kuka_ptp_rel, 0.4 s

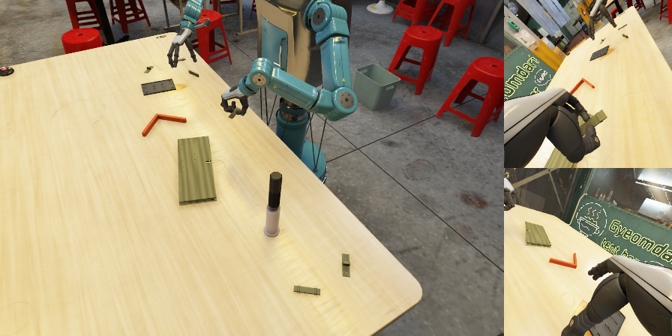R joints 83 74 -93 127 48 -31 56, 468 -204 133, 7 34 -94, 92 33 19, 96, tips 15 -12 123, 21 106 124, 4 106 125. L joints 31 49 -15 120 69 -81 -14, 454 241 127, 0 0 -100, -63 78 0, 3, tips 18 -34 106, 19 -58 108, 7 -45 63. Torso joints 255. Base. Camera 883 1118 833, -35 -61 -71, -87 49 1

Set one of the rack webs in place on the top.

L: PTP_REL {A1 -0.88, A2 -4.54, A3 -3.28, A4 3.75, A5 -16.23, A6 -0.98, A7 18.72}
L: GRIP(0.0)
